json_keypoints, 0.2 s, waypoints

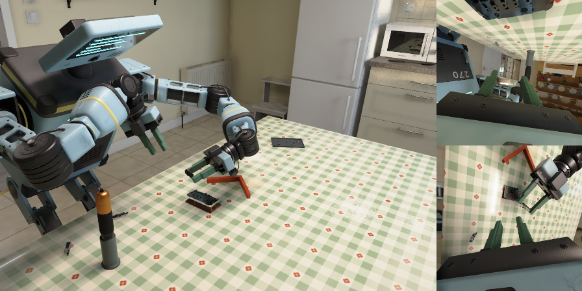R 403 57 974, 34 30 -89, 82 37 44, 30. L 497 109 892, -41 -84 -36, 88 -47 9, 49. Base. Camera 1111 -628 1429, -53 74 -41, 81 59 3
{"right": {"points": [362.3, 21.2, 1080.7, 383.1, 47.8, 962.9, 423.8, 66.5, 984.9]}, "left": {"points": [546.4, 209.6, 934.7, 526.9, 92.9, 895.1, 466.7, 125.3, 888.8]}, "base": [0.0, 0.0, 0.000]}

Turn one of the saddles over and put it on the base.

{"left": {"points": [545.3, 211.1, 943.4, 532.8, 97.0, 896.6, 479.2, 125.1, 883.3]}}
